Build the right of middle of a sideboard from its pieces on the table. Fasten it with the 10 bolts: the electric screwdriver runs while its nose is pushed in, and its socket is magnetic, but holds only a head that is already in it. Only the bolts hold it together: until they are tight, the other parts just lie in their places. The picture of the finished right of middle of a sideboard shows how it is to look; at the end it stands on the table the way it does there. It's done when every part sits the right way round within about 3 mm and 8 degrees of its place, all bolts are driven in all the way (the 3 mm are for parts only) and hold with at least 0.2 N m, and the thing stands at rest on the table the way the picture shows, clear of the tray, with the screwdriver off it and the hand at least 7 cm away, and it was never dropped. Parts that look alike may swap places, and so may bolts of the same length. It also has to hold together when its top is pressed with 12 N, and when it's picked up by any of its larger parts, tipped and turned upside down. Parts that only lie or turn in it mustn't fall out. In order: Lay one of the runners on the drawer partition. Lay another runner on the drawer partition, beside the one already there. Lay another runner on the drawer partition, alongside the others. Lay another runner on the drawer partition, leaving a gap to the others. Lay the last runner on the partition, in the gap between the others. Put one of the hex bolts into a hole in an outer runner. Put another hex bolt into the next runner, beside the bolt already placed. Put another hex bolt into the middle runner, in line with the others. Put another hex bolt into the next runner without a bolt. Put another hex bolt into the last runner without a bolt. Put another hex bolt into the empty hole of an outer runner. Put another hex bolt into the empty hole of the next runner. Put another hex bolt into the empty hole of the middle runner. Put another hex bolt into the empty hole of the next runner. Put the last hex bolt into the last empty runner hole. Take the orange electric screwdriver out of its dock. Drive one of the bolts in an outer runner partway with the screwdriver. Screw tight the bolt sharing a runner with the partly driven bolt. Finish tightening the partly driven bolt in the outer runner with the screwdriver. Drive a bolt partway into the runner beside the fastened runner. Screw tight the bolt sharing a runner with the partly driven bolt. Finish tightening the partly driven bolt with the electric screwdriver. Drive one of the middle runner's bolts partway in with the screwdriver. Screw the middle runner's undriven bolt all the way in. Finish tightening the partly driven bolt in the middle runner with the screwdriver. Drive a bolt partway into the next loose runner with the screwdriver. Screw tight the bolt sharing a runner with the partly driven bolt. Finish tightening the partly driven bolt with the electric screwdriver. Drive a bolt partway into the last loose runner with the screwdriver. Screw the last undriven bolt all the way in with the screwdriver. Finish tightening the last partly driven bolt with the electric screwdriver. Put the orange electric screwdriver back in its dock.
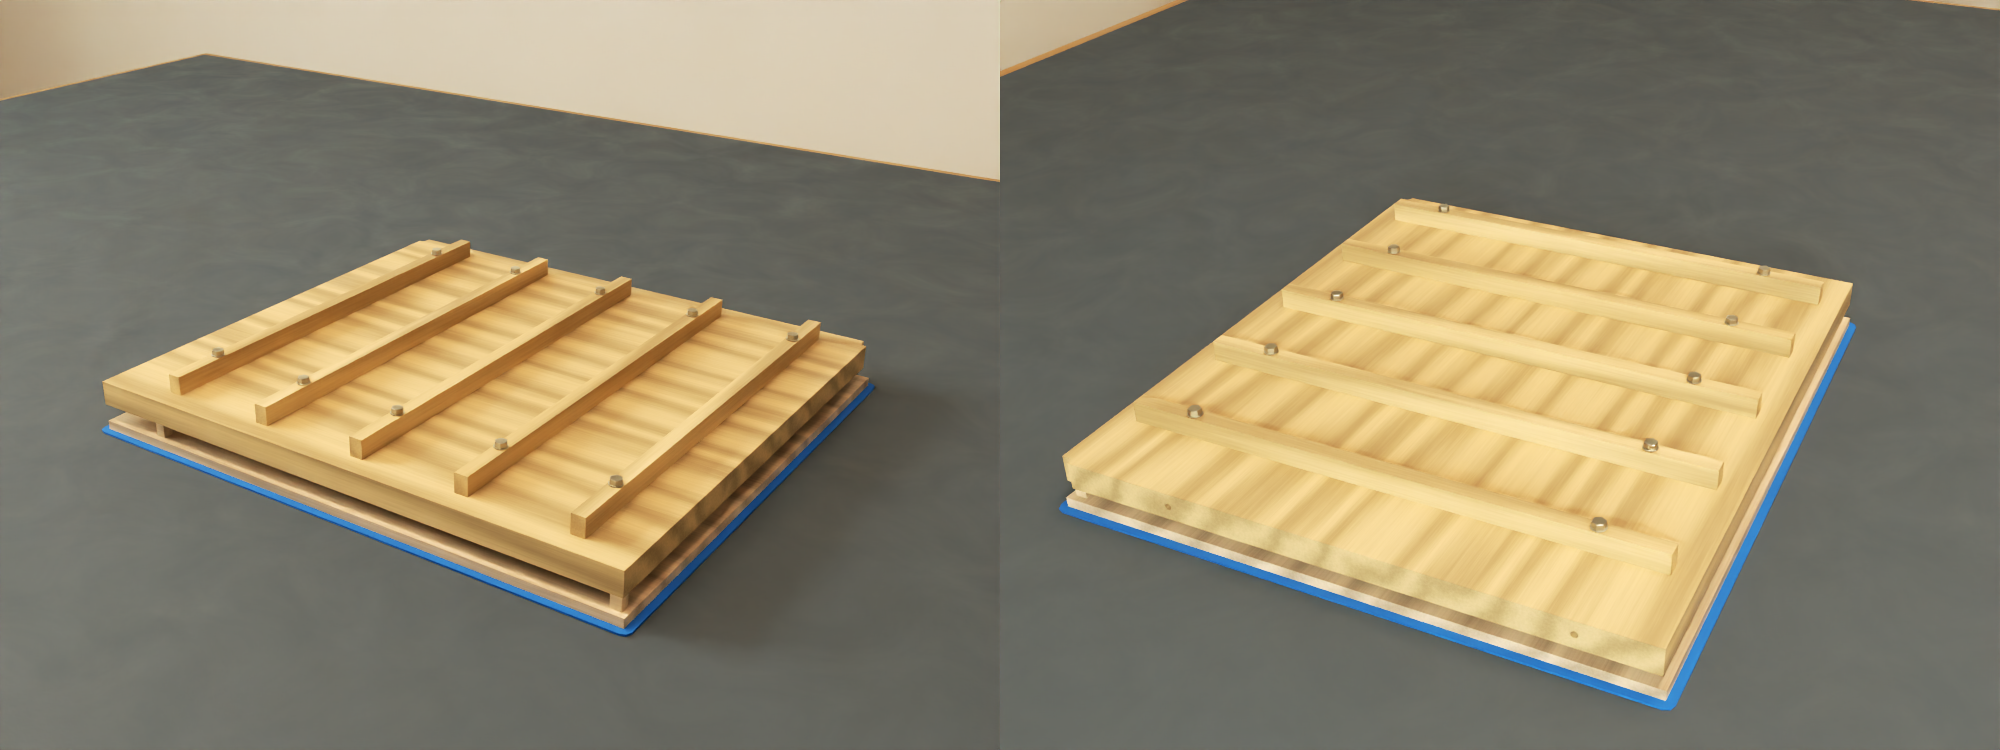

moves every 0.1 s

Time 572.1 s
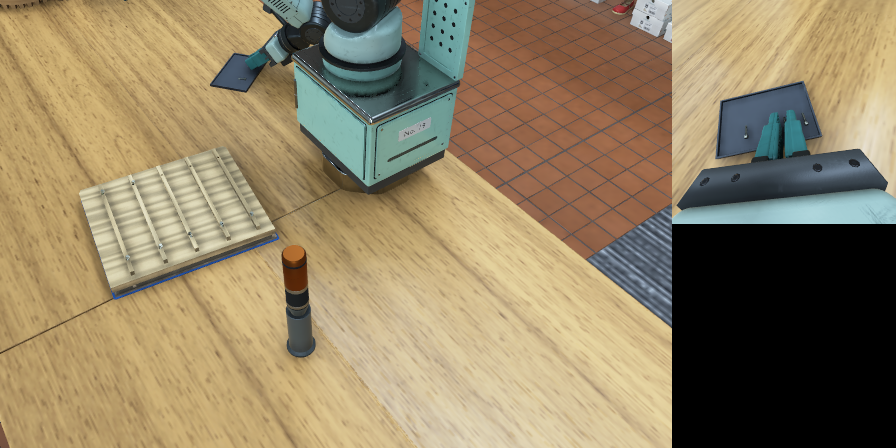C547 R446728605427562529536500593010e437631572

R500501500
R500500499500500500490
hold
hold
hold
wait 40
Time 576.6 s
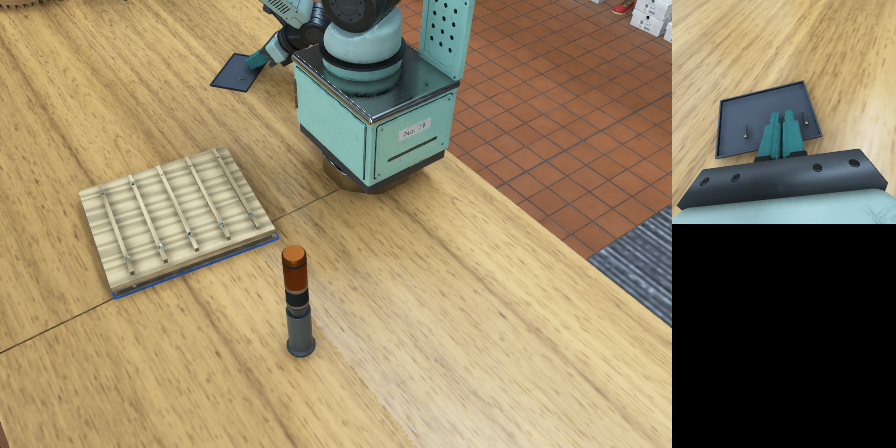C547 R446728604427562529536500593006e437631572

R499494498499501500500
R498485496497502500500
R494481490492504501500
R489483482486508501500
R485485475481511501500
